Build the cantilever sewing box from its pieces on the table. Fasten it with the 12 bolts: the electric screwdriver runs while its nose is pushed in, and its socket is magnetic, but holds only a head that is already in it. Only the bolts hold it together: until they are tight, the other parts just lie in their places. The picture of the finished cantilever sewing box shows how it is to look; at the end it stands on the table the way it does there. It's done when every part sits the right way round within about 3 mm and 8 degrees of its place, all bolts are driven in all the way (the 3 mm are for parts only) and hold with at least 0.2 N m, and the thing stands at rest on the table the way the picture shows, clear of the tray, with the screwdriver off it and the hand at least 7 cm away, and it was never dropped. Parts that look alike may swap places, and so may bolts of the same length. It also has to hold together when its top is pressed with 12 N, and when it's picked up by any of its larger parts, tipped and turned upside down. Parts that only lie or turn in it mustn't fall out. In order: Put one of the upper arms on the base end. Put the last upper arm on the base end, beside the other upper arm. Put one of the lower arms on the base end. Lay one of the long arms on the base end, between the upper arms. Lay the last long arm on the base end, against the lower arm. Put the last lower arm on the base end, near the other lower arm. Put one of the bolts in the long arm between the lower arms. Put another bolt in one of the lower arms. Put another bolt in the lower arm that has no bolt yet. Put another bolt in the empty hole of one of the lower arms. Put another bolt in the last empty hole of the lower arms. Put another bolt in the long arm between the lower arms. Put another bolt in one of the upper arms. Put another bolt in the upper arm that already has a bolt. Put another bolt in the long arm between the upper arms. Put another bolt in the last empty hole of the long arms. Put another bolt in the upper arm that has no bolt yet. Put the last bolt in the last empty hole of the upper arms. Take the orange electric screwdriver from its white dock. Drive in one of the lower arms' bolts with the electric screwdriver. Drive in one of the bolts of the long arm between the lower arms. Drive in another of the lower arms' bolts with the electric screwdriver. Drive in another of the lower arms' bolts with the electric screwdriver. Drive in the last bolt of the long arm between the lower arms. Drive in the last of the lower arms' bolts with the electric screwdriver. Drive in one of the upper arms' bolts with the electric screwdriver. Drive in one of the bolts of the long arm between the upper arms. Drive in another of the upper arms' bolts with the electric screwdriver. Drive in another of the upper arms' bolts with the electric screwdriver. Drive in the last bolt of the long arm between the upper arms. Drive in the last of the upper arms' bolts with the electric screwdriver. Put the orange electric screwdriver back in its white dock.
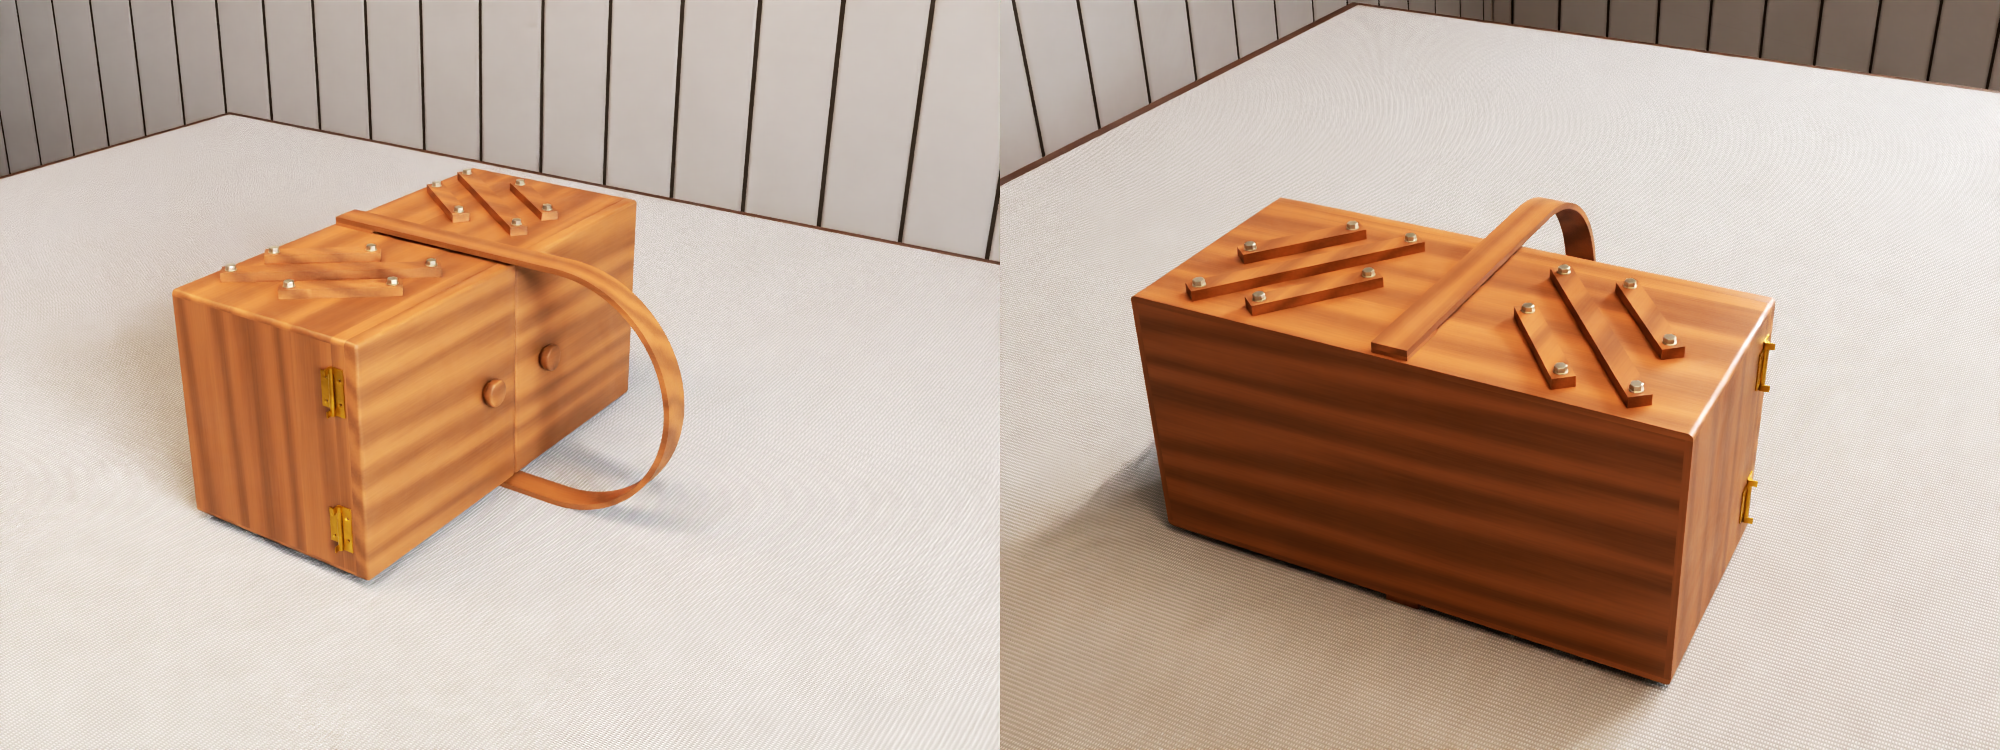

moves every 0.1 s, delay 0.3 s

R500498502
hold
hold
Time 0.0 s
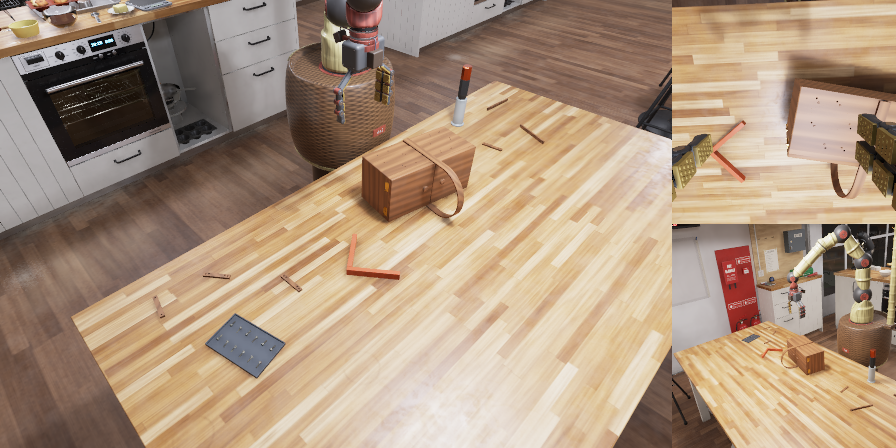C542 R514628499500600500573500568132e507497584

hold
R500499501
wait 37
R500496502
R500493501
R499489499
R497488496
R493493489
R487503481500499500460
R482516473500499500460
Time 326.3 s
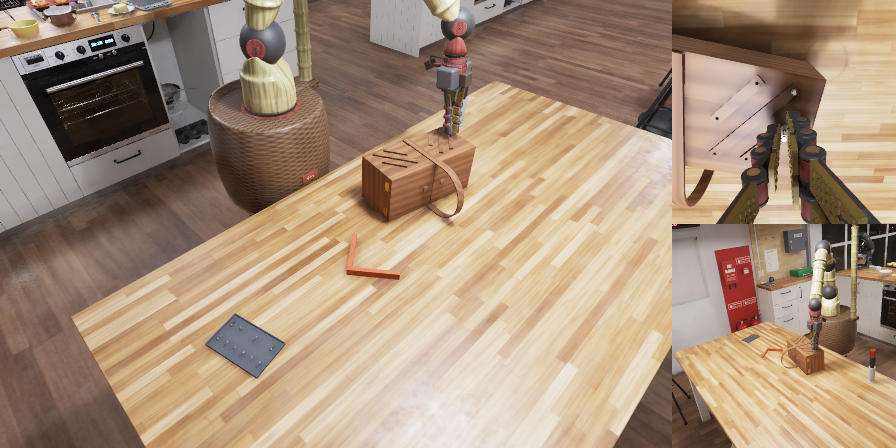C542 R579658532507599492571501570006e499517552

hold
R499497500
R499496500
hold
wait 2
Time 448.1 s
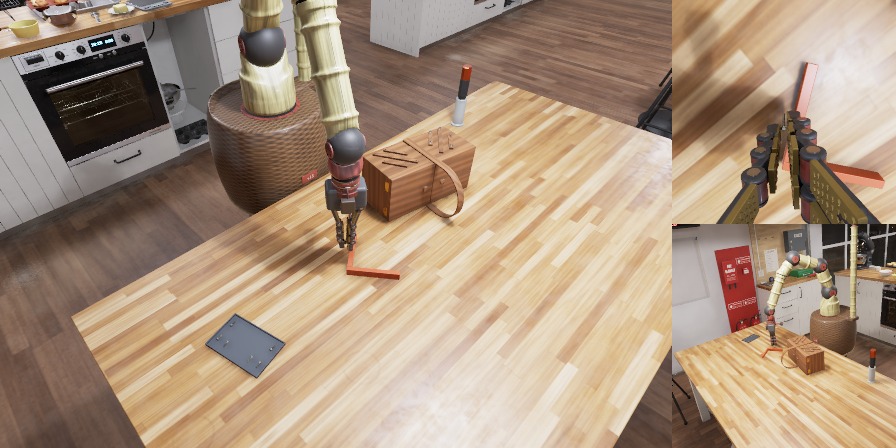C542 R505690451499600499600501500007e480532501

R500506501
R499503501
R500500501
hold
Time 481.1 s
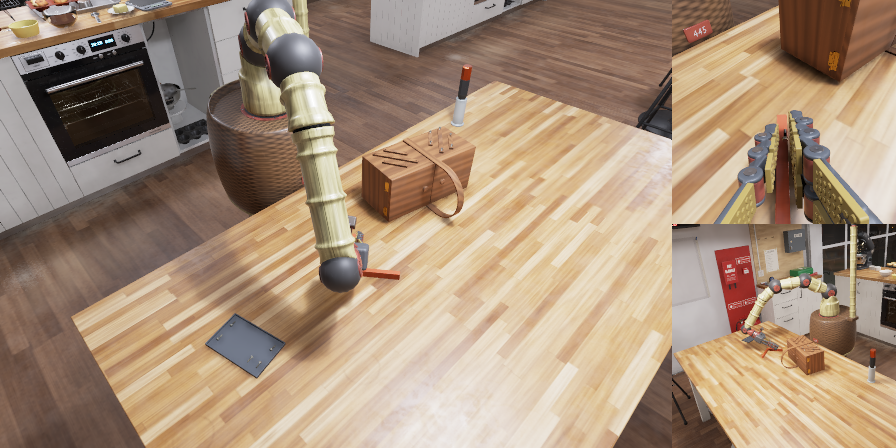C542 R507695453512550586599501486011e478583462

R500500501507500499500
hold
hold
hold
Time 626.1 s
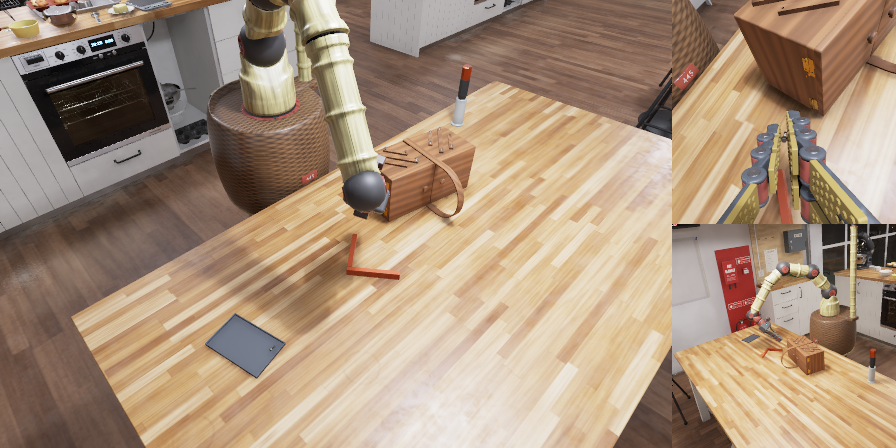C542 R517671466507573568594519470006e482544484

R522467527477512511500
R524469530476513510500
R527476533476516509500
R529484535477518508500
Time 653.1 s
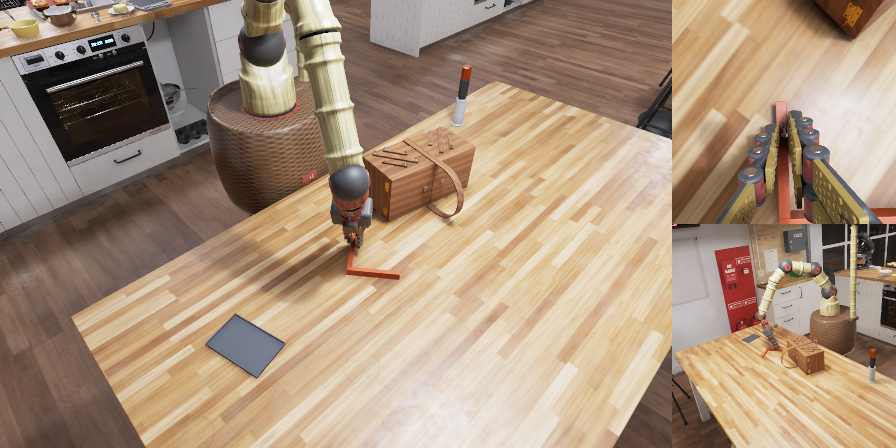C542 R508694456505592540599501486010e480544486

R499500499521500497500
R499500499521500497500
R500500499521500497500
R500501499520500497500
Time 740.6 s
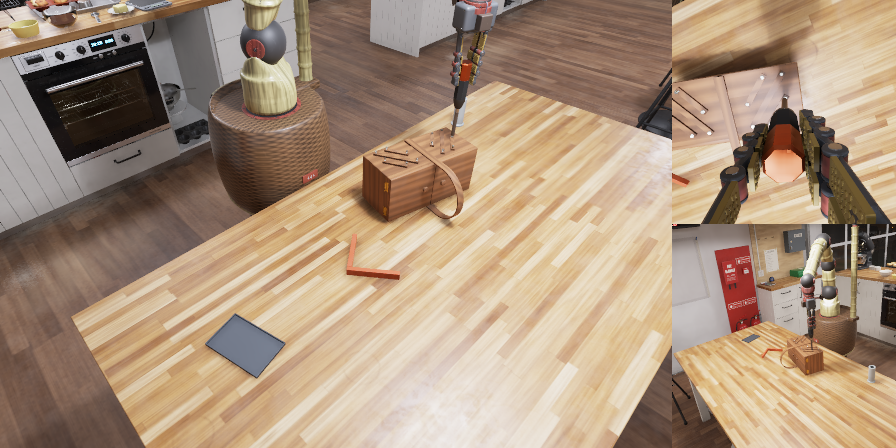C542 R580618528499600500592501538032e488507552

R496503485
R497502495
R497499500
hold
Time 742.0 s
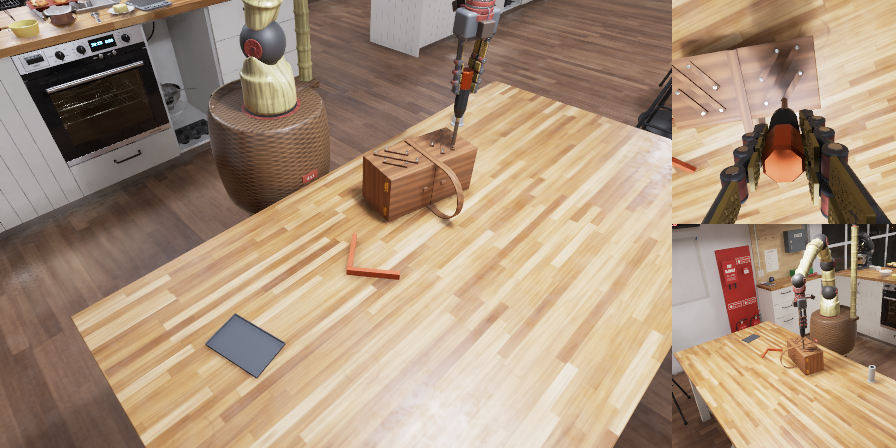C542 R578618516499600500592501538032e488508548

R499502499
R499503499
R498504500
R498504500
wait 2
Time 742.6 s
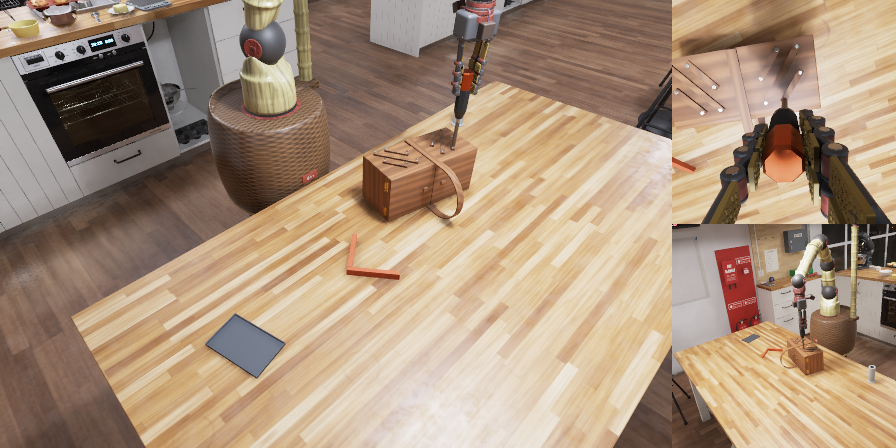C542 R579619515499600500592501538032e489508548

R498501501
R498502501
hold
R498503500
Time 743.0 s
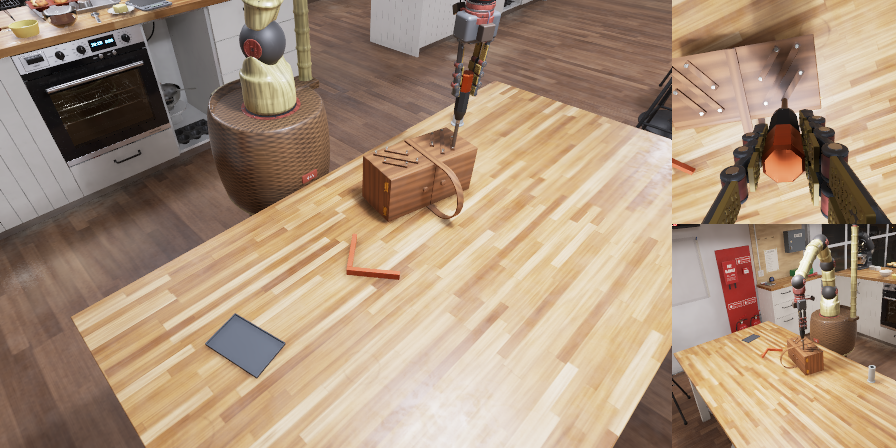C542 R579620515498600500592501538032e489508547

hold
R497502500
hold
R497502501
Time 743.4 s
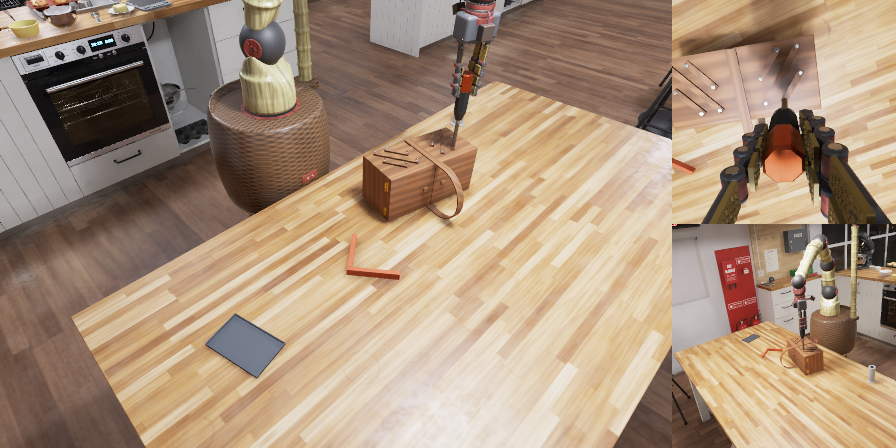C542 R579620515498600500592502538032e490508547

hold
hold
R498503500
hold
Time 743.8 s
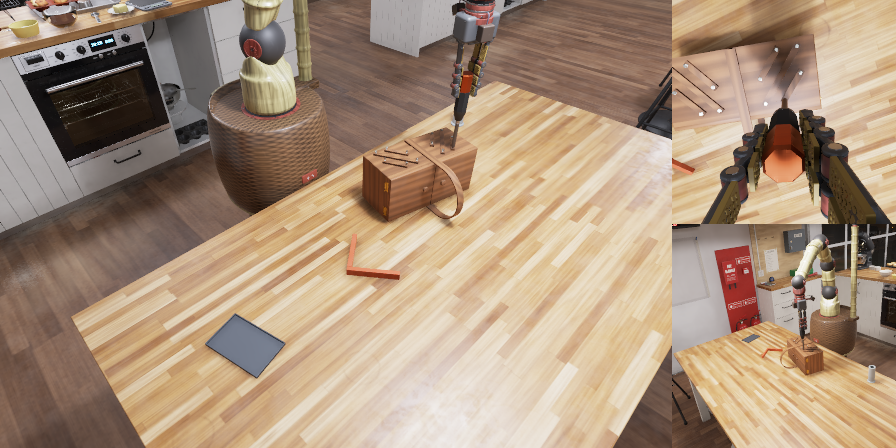C542 R578620515499600500592501538032e489508547

hold
hold
hold
hold
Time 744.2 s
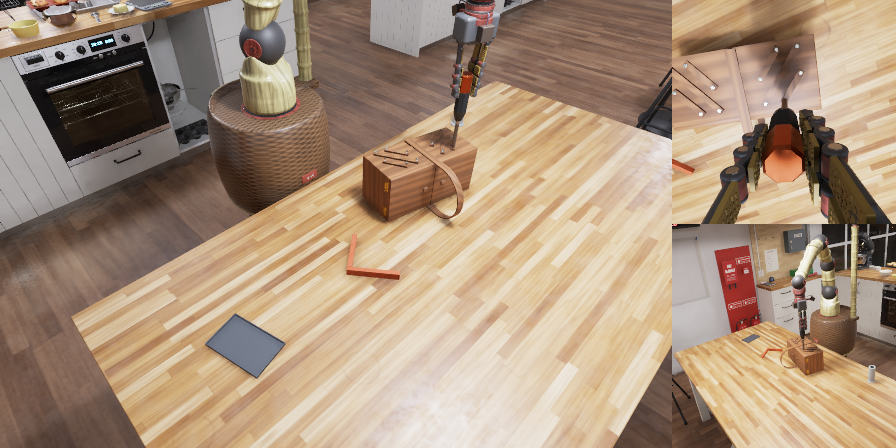C542 R578621515499600500592501538032e489508547

R498503501
hold
hold
hold
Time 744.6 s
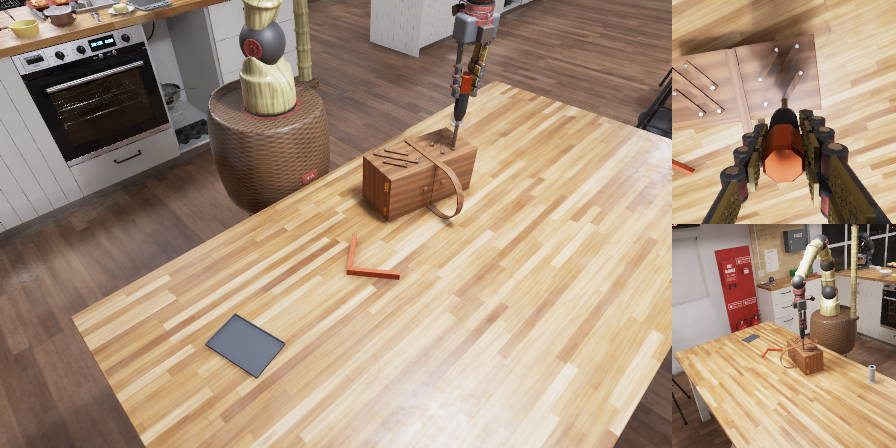C542 R578621515499600500592501538032e489508547

hold
hold
hold
R497503500
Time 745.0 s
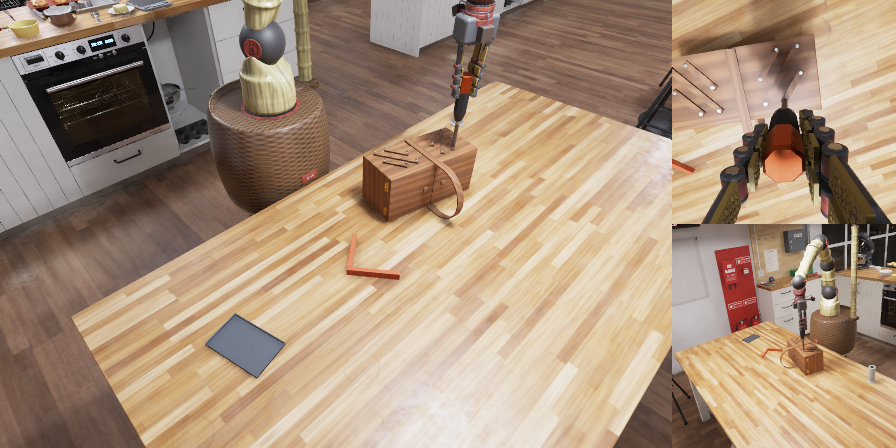C542 R579621515499600500592501538032e490509547

hold
hold
hold
hold
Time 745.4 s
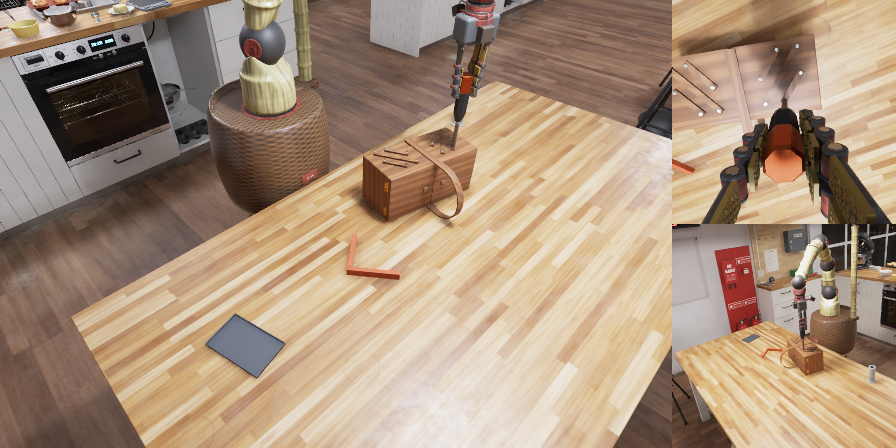C542 R579621515499600500592501538032e490509547

hold
hold
R498503501
hold
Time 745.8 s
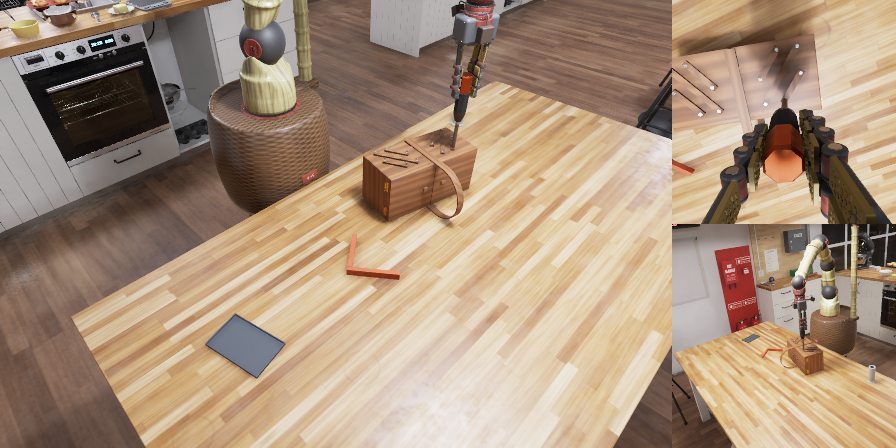C542 R578621515499600500592501538032e489508547

hold
hold
hold
hold
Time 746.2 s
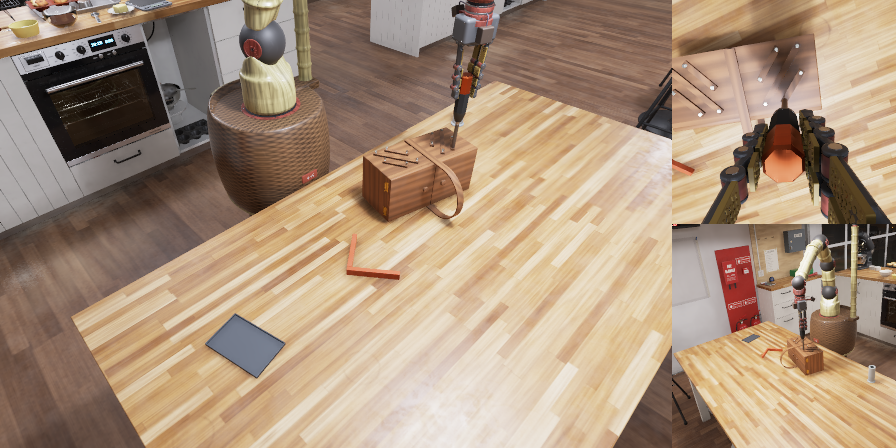C542 R578621515499600500592501538032e490509547

R498503500
hold
hold
hold
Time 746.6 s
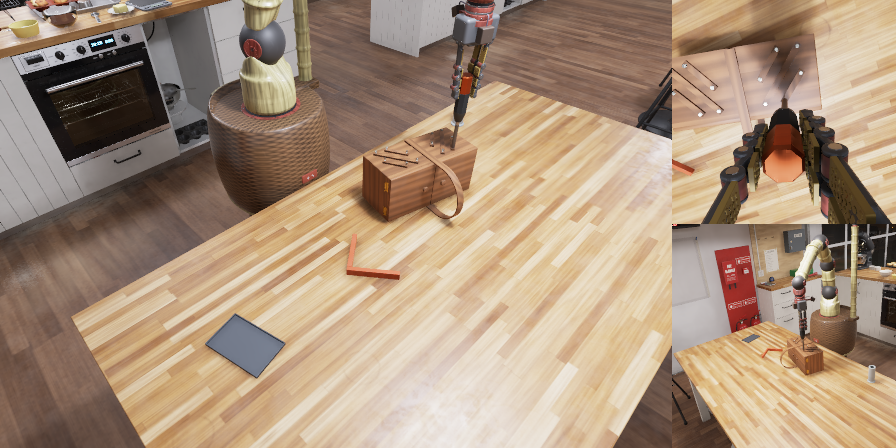C542 R578622515499600500592501538032e490509547

hold
R497503501
hold
hold
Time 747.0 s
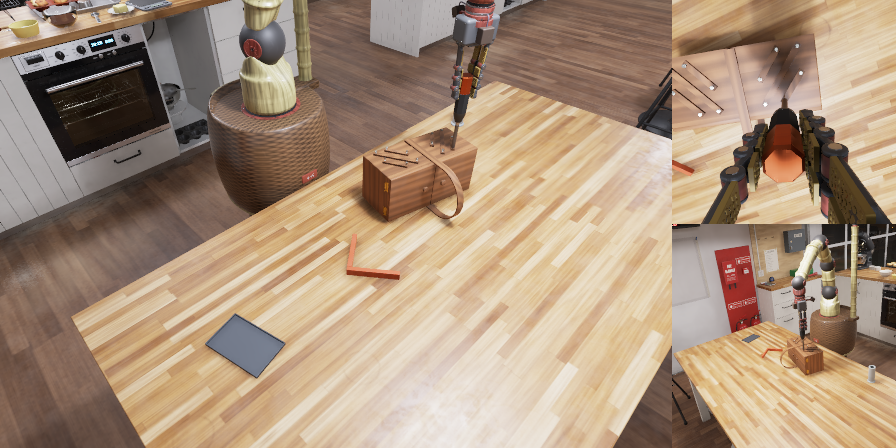C542 R579622515499600500592501539032e490509547

hold
hold
hold
hold
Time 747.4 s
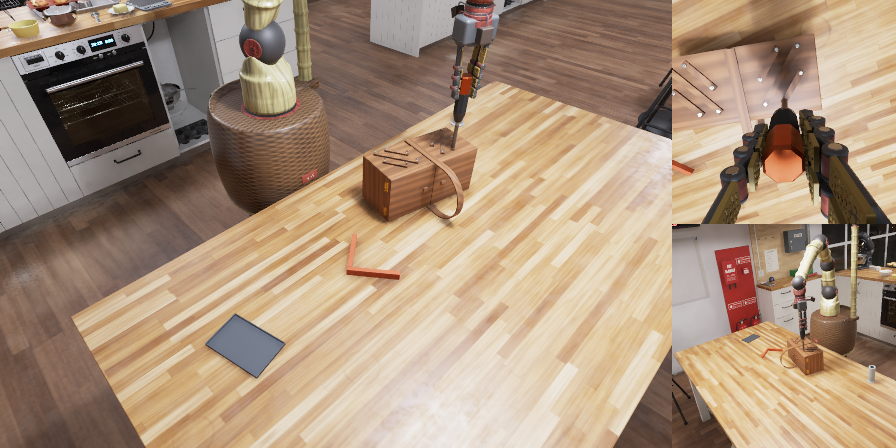C542 R578622516499600500592501538032e490509547

hold
hold
hold
hold
hold
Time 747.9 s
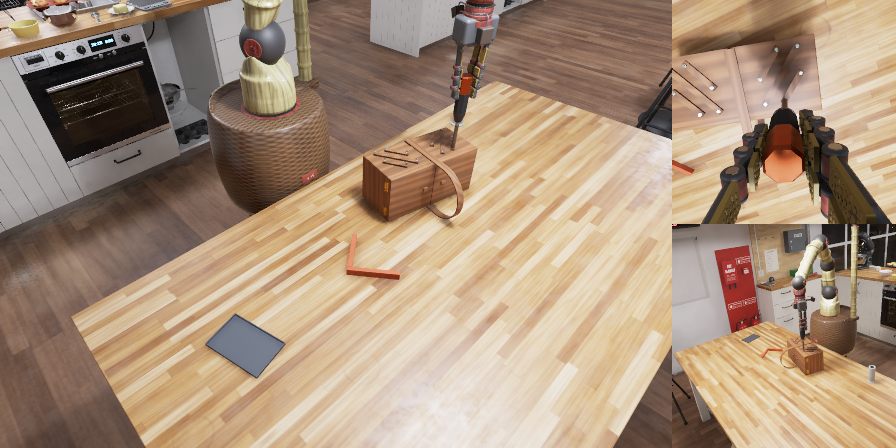C542 R578622516499600500592501538032e490509547

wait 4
R498502500
R498500500
R498497500
R497495501
R496491501
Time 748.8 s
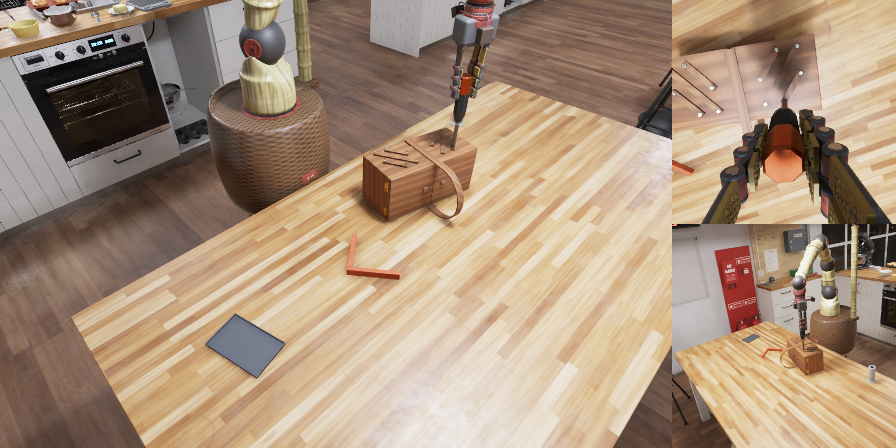C542 R578622516499600500592501538032e490509547

R495487500
R490483496
R484484493
R481492491
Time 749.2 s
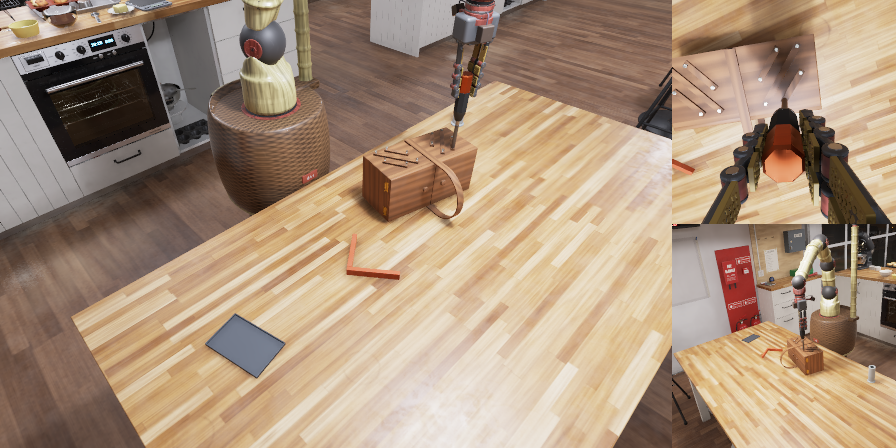C542 R578621516499600500592501538032e489508548

R482497490
R487501492
R494501496
hold
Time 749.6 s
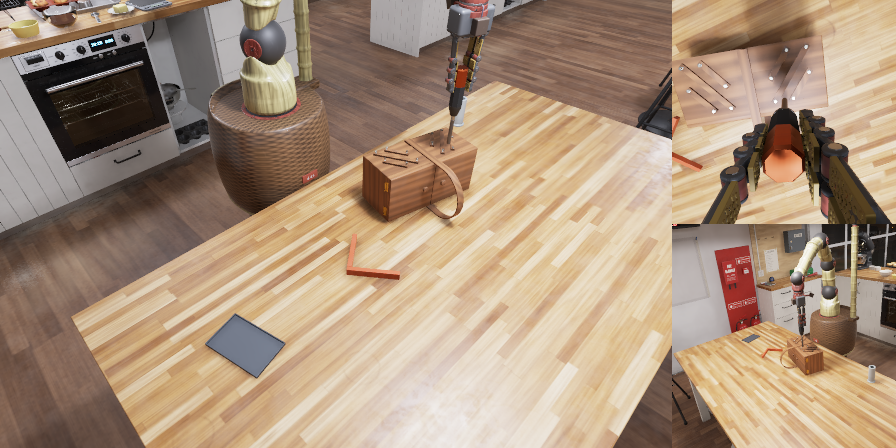C542 R572616513499600500592501538032e483506548

R498499500
hold
hold
hold
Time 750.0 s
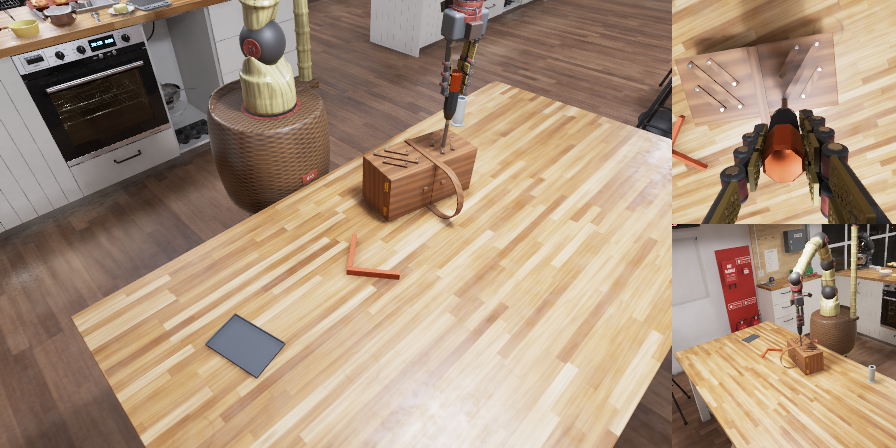C542 R571617511499600500592501538032e483506548

hold
hold
hold
hold
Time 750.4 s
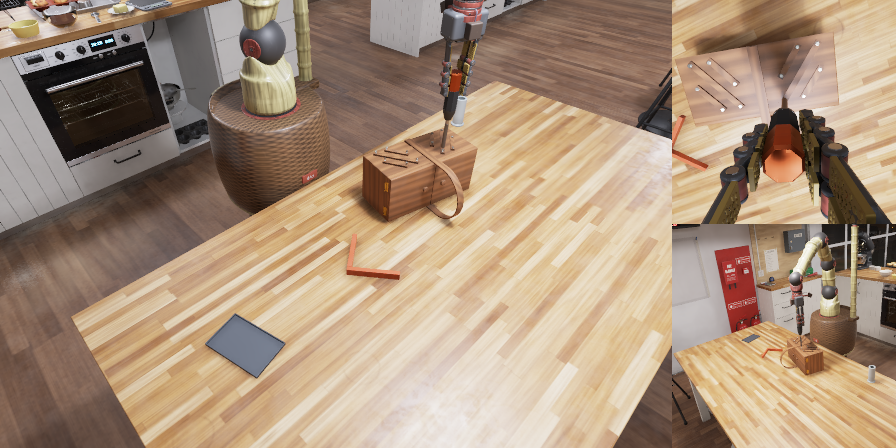C542 R570618511499600500592501538032e482506548

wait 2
R499498500
R499501500
R499503500
R498504500
R498503500
R498504500
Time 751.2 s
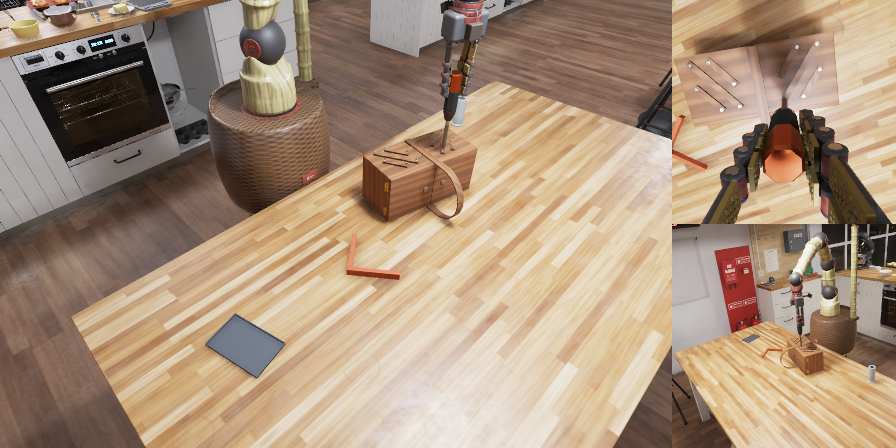C542 R570618511499600500592501538032e483506548

hold
hold
R498502500
R498502501
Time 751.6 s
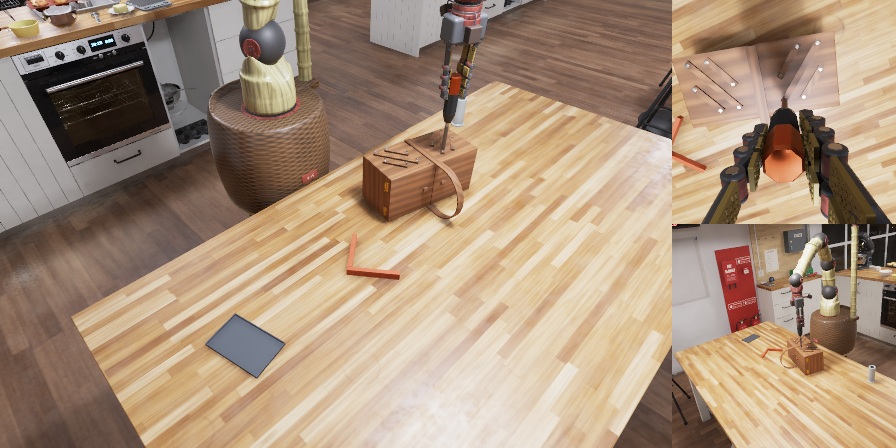C542 R570620511499600500592501538032e483506547

R497502501
R497503501
hold
hold
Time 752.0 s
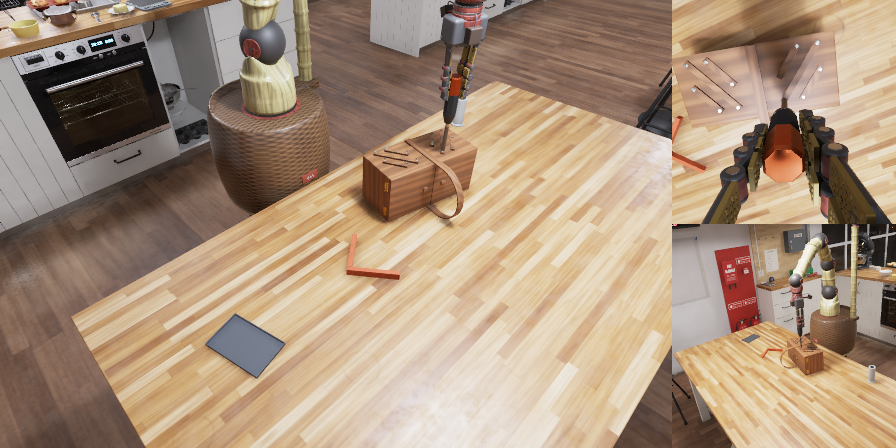C542 R571620511499600500592501538032e484506547

hold
R497503500
hold
hold
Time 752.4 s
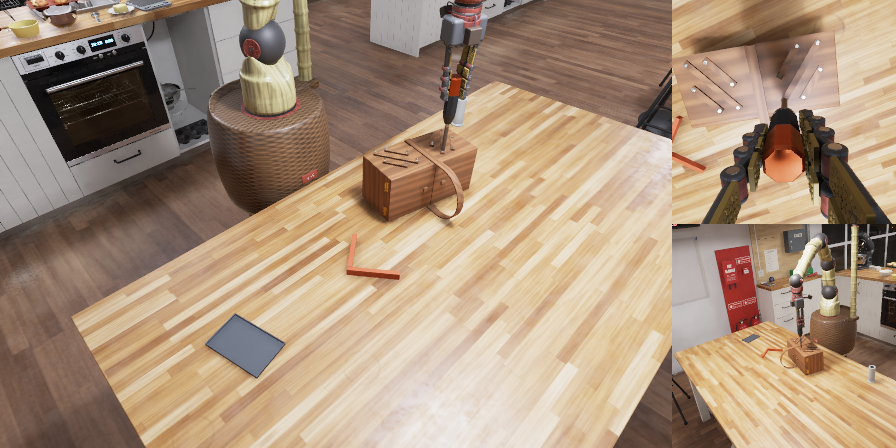C542 R571620511499600500592501538032e484506547

R497503501
hold
hold
hold
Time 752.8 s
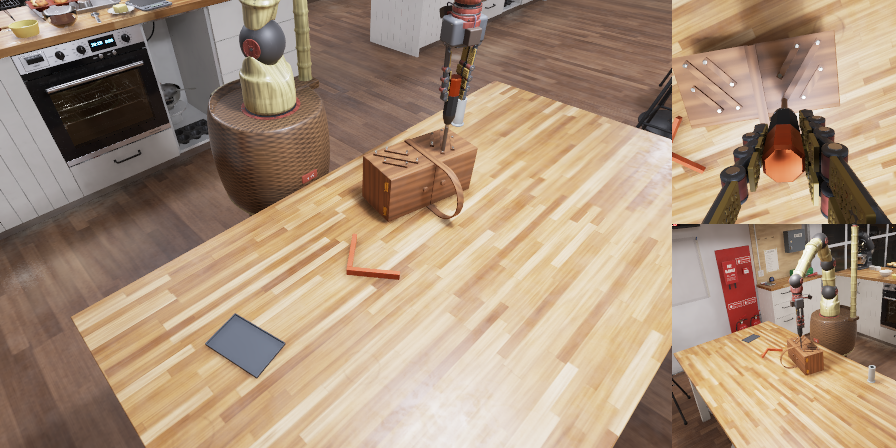C542 R571621511499600500592501538032e484506547

R497503500
hold
hold
R497503501
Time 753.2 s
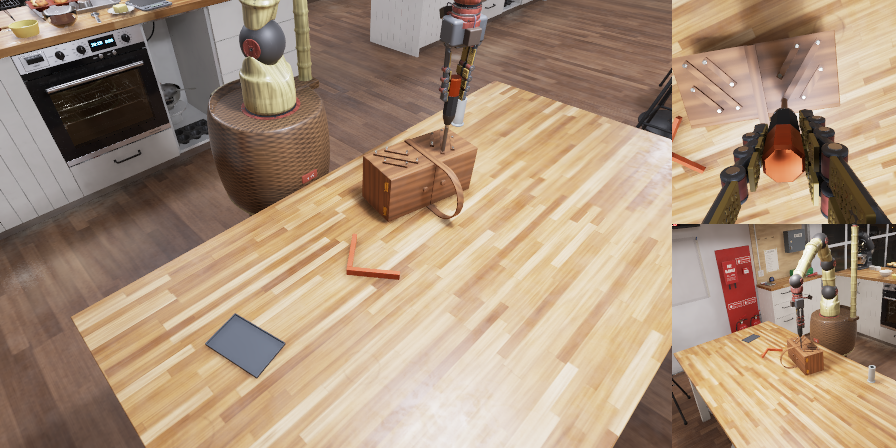C542 R570621511499600500592501538032e484506547

hold
hold
R497503500
hold
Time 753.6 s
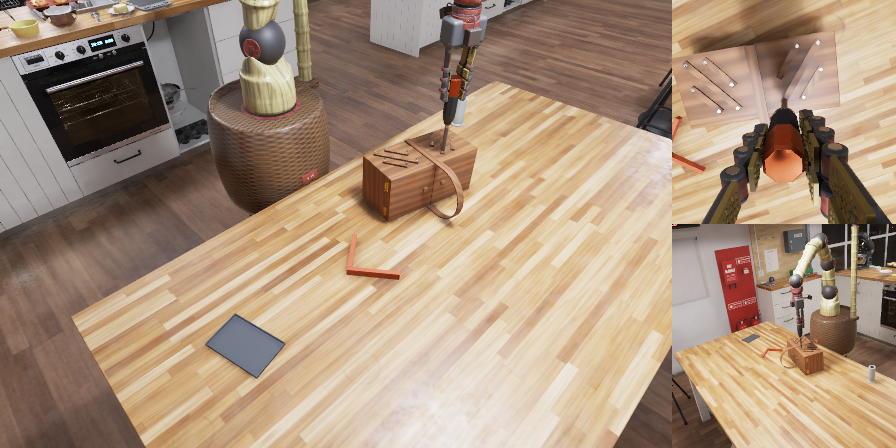C542 R570621511499600500592501538032e484506547

hold
R497503501
hold
R497503501
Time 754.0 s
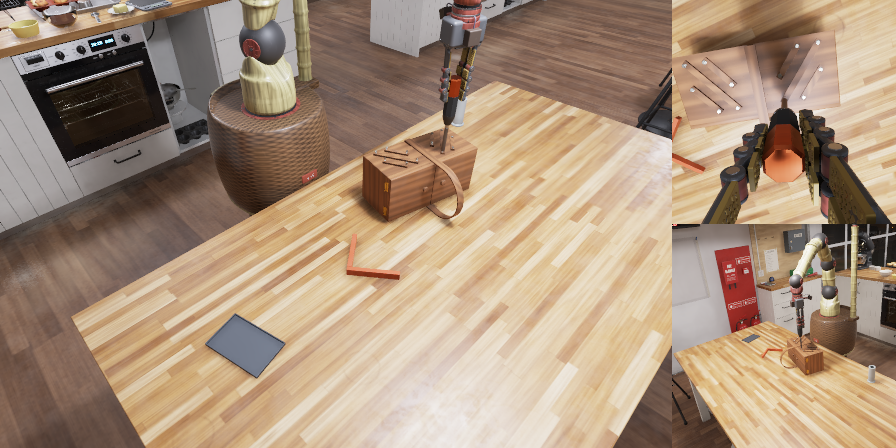C542 R570621511499600500592501538032e484506547

hold
hold
R497504500
hold
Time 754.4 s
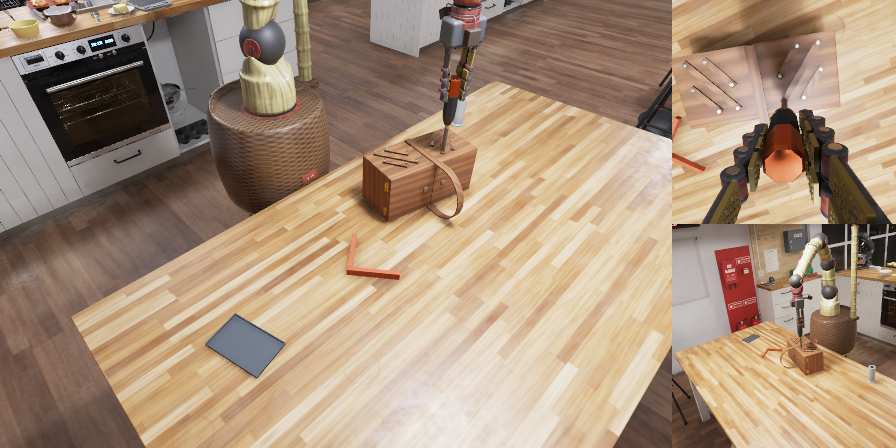C542 R570621511499600500592501538032e484506547

hold
hold
hold
hold
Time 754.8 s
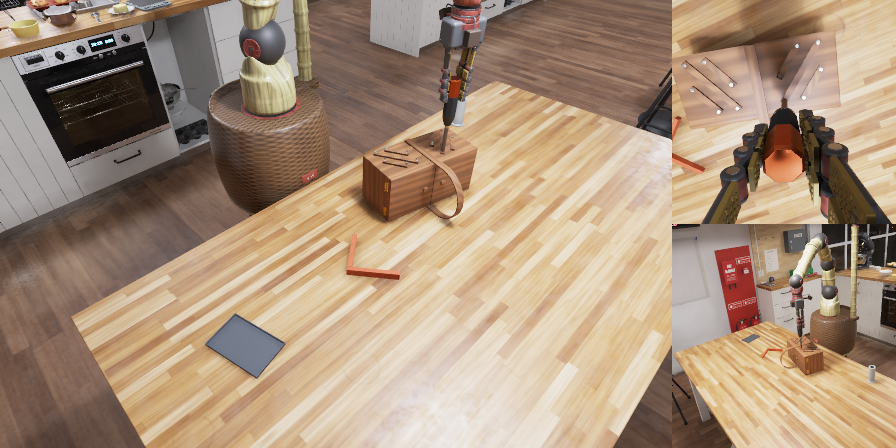C542 R570622511499600500592501538032e484507547

hold
hold
hold
hold
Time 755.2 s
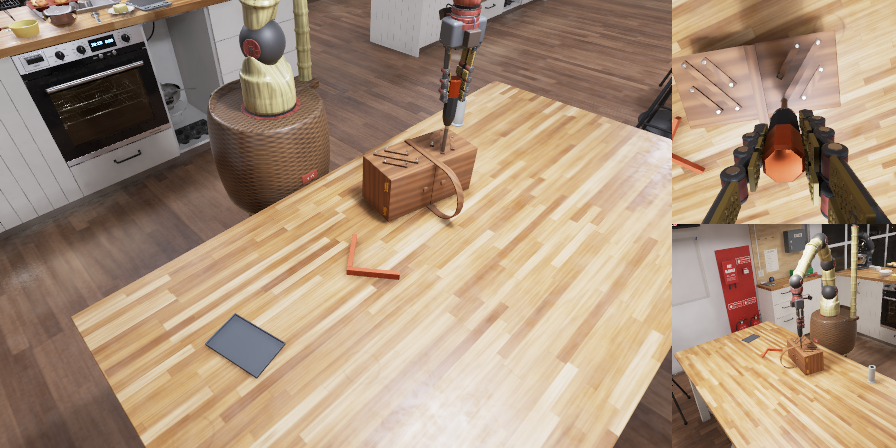C542 R570622511499600500592501538032e484507547

R498503501
hold
hold
R497503500
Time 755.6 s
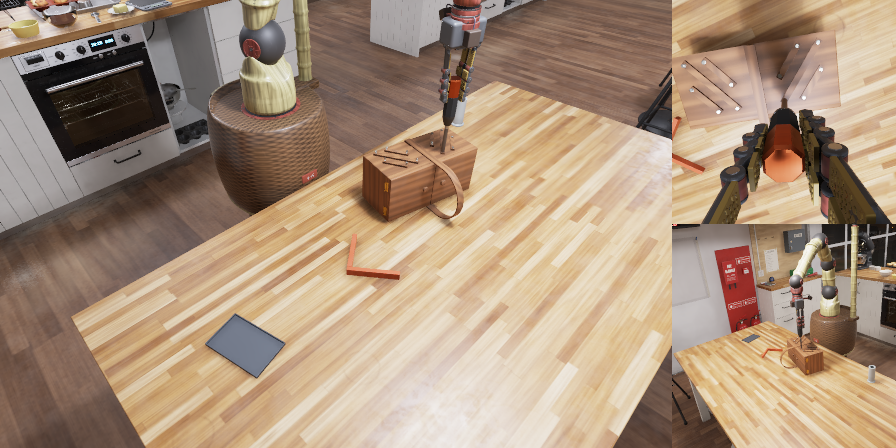C542 R570622511499600500592501538032e484507547

hold
hold
hold
R497504501
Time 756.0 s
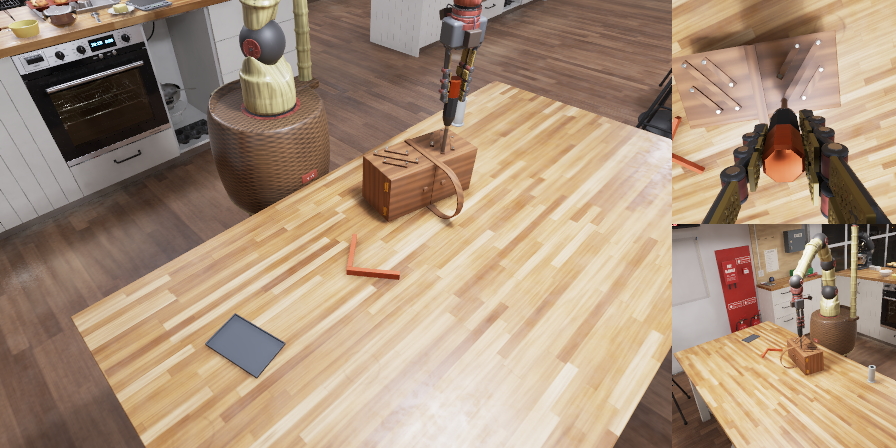C542 R571622511499600500592501538032e484507547

hold
hold
R497503500
hold
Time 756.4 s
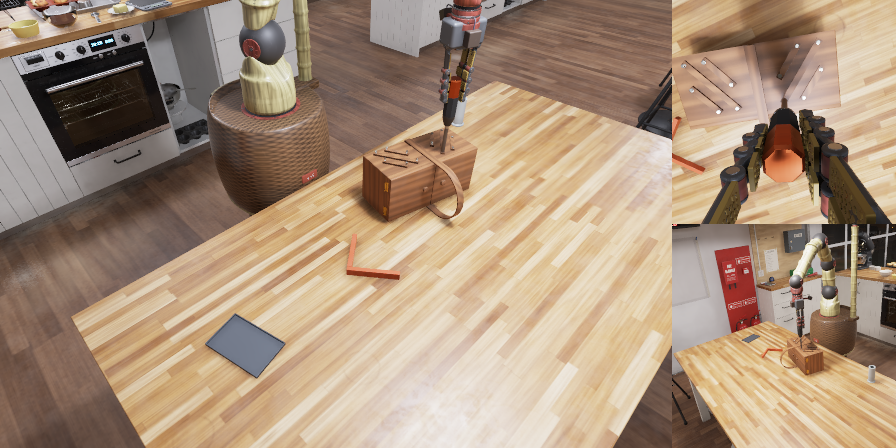C542 R570622511499600500592501538032e484507547

hold
hold
hold
hold
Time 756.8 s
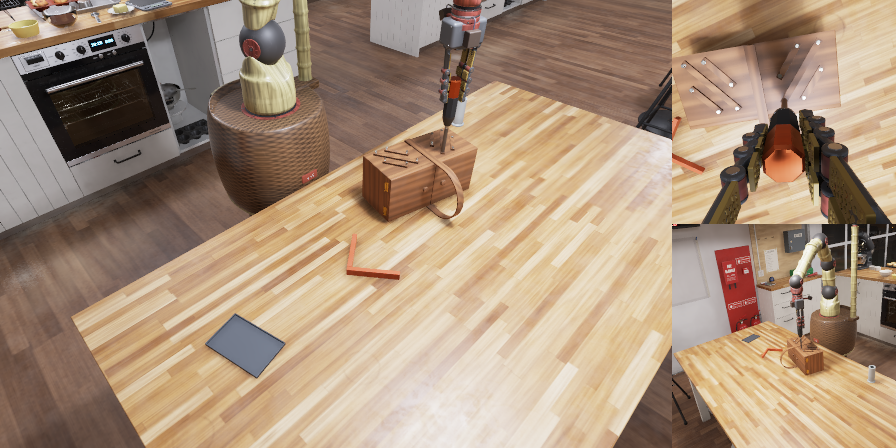C542 R570622511499600500592501538032e484507547

hold
hold
hold
R497501500
R497498501
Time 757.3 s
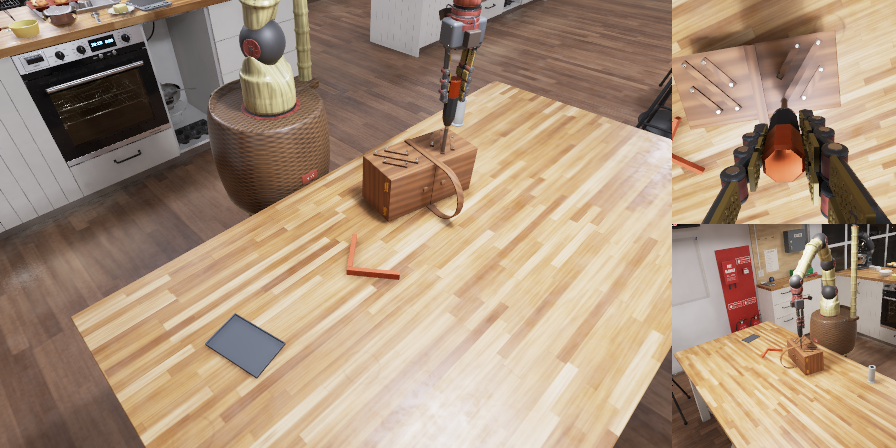C542 R570622511499600500592501538032e484507547

R498494501
R497491503
R495487504
R491484512
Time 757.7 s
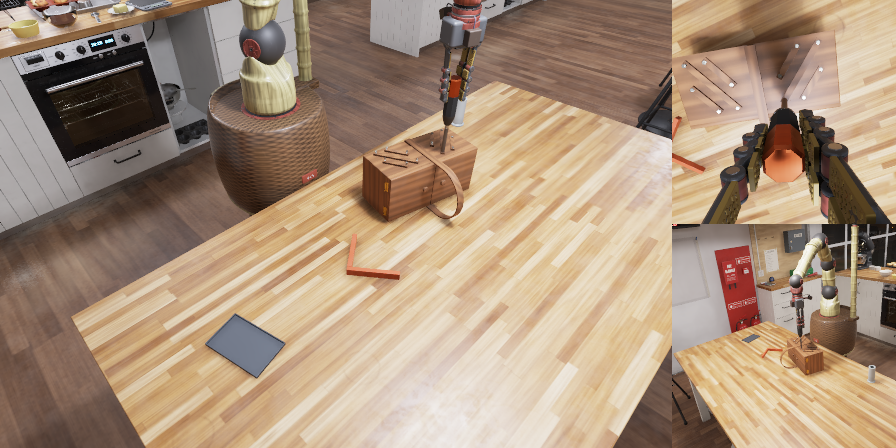C542 R570621511499600500592501538032e484506547

R487487519
R487494522501500500500
R488498519
R492501512
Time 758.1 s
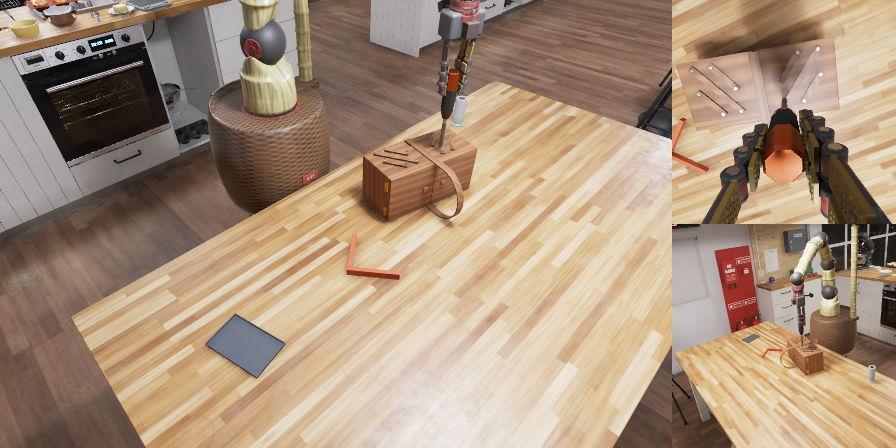C542 R569617514499600500592501538032e481505549

R495502505
R498500501
hold
hold
